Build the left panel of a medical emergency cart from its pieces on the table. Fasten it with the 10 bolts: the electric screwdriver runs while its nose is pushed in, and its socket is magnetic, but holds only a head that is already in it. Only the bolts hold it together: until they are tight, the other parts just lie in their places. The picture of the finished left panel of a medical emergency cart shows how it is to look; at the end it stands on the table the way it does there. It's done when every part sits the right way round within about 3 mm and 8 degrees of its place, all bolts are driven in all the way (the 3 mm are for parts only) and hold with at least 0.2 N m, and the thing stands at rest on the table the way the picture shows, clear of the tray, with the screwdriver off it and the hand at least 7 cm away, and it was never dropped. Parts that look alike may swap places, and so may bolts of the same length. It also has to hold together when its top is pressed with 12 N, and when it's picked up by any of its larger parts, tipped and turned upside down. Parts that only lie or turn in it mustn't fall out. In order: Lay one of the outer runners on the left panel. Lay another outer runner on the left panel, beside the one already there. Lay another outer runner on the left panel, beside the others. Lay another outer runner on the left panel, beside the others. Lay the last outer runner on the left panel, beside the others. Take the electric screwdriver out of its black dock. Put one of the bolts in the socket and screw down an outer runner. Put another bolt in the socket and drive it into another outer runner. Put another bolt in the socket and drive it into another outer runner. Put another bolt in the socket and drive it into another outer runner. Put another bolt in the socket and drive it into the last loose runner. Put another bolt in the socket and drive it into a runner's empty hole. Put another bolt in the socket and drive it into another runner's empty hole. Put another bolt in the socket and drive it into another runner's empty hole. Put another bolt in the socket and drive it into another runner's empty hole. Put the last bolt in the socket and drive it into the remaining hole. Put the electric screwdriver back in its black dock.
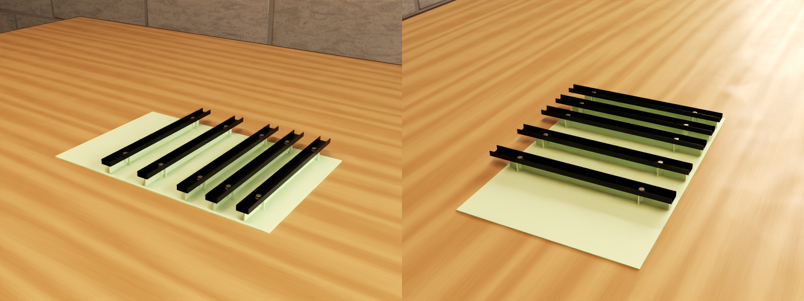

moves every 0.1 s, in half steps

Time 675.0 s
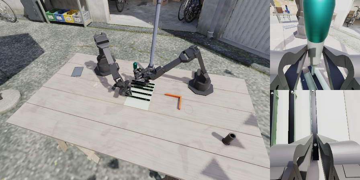C547 R484727443549585481468497405008 L490701493433528569572500570029

hold
hold
hold
hold
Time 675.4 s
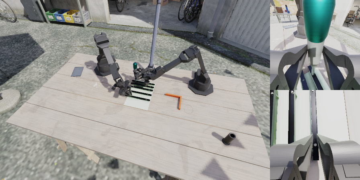C547 R484727443549585481468497405008 L490701493433528569572500570029

hold
hold
hold
hold
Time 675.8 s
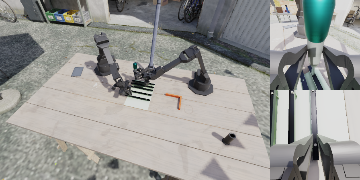C547 R484727443549585481468497405008 L490701493433528569572500570029

hold
hold
L501512497
L501516497
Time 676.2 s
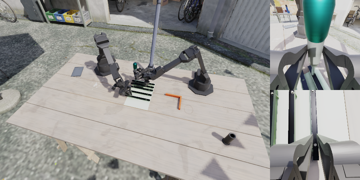C547 R484727443549585481468497405008 L490701493433528569572500570029

L503516497497500499500
hold
hold
hold
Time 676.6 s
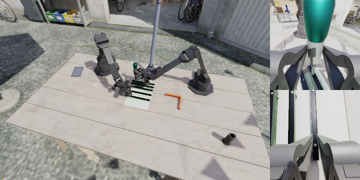C547 R484727443549585481468497405008 L490701493433528569572500570029

hold
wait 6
L504504499496500499500
L503490501496500501500
L503482501497498503500
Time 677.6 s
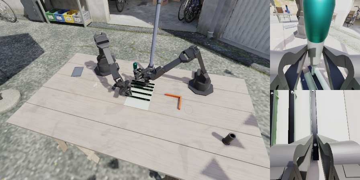C547 R484727443549585481468497405008 L490701493433528569572500570029

L501474502498496505500
L501468502498494507500
L499462503499492509500
L497452503500494511500
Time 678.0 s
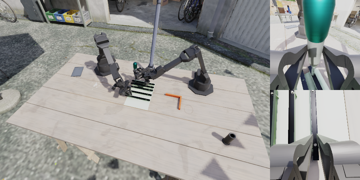C547 R484727443549585481468497405008 L490700493431528567570500572029

L495440504502494512500
L493430505
L494420506501498515500
L496408506
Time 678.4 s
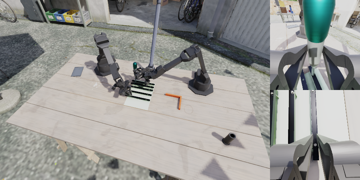C547 R484727443549585481468497405008 L490700493430528565568500573029

L496394506
L495392504
hold
hold
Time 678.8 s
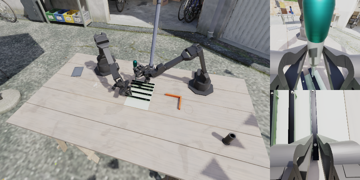C547 R484727443549585481468497405008 L490695493429528565568500573029

L494430502
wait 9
R504488501497498499500 L494432500
R506474492495500498500 L493434498503498514500
R507468489494500496500 L493430498
R507466489 L492422496
R508462487 L492410484500496513500
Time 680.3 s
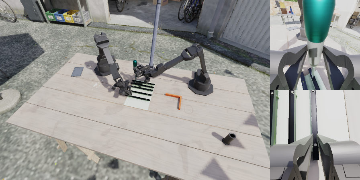C547 R484727443549585481468498405008 L490695493429528565568499574029

R507456485492502494500 L491394467501492515500
R506442481 L490378440499486515500
R504428480 L489368413499480515500
R488422479492506494500 L491364389499476515500
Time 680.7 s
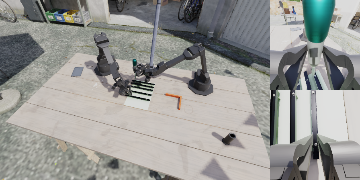C547 R484725443549585482468498405008 L489688487427528562564499577029

R467426478492510496505 L494364373499472515500
R437436471495516498500 L500364367496470514500
R408446466496522499500 L505364369496468514500
R381460467499528503497 L511364373496468514500
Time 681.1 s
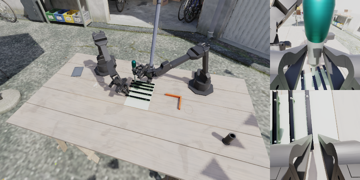C547 R477718441548585478462498408013 L489678467418528550551498586029

R365468471499532504500 L517364378497470516500
R358470475499534504500 L524362380495470517500
R356472480499534504500 L528362380495468517500
R354472489499534504500 L535360380495468517500
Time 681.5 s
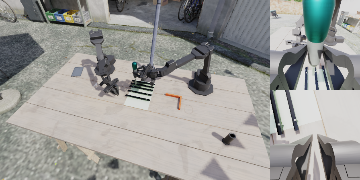C547 R455717437540587473447498415010 L491667448411528536537499593029

R355474497499534504500 L540364384495468517500
R356476506499536504500 L544370394493470517500
R356478512499536504500 L542376407493472517500
R359480519502538506500 L537386430493478515500
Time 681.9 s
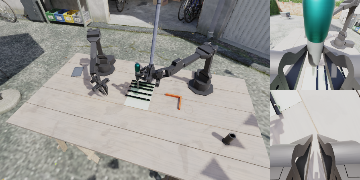C547 R432716438532589468432499427010 L496657430406527520521499598029

R359480528502538506500 L530396452494484515500
R361482540504538505500 L522408473494490515500
R362484548502538506500
R366486559504540505500
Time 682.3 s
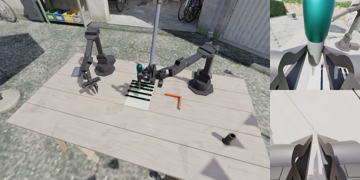C547 R410716443523591466418499442010 L498653423405526514514500599029

R371488566504540505500 L511426502
R376490575504542505500
R381490584506542504500
R386492593506544504500
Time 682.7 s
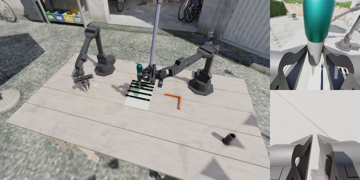C547 R390716455513593467408499462010 L498653423405526514514500599029

R390494598508544504500
R393496601508546504500
R395496600508546504500
R392496599508548504500
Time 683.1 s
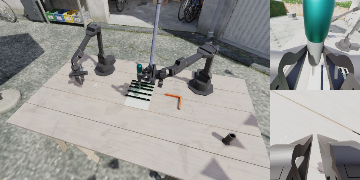C547 R372717471504595470401500485010 L498653423405526514514500599029

R391496595510550503500
R395498600509552501500
R403498606509552501500
R410498614509552501500
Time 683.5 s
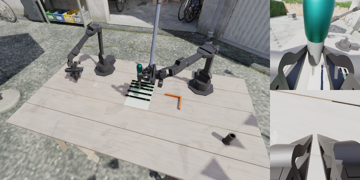C547 R356718487497597476401500513010 L498653423405526514514500599029

R421500621511552500500
R429502631512552498500
R439502640512552498500
R451502644511552496500
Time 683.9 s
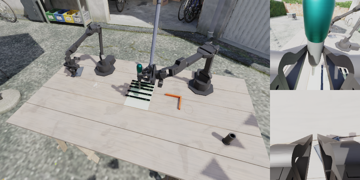C547 R344719507492598484408499540010 L498653423405526514514500599029

R462502647511552496500
R482506648511554494500
R499512651512552492500
R511516640510550492500
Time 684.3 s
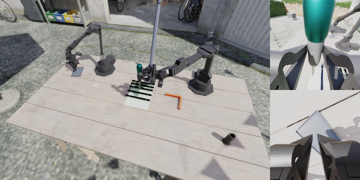C547 R340720530492599492424499565010 L498653423405526514514500599029

R514516626508544493500
R513520597507536495500
R510524571505526496500
R506526540504516499500
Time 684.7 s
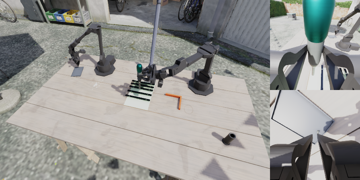C547 R342724548494600498439498579010 L498653423404526514514500599029

R503522520
R501516508
hold
hold
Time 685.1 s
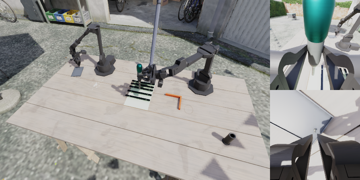C547 R342727550495600499441498581010 L498653423404526514514500599029

hold
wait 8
R497496503
R490492501501500504504
R485494501
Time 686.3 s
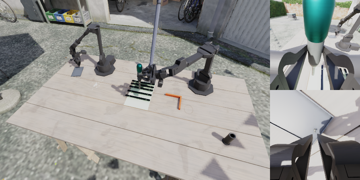C547 R342727550495600499441498581014 L498653423404526514514500599029

R480498496
R476506491499500504497
R470512487499500504500
R475516488
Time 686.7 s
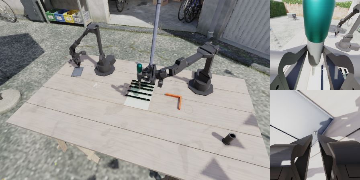C547 R341729549495600499441498581011 L498653423404526514514500599029

R485520488501502502500
R491518493
R496514495500500500500
R499510498
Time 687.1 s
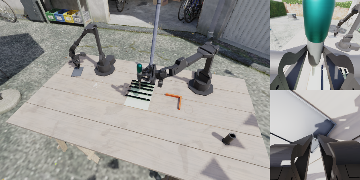C547 R340732548495600499442498581011 L498653423404526514514500599029

hold
R499502498
R499500498500500500497
hold
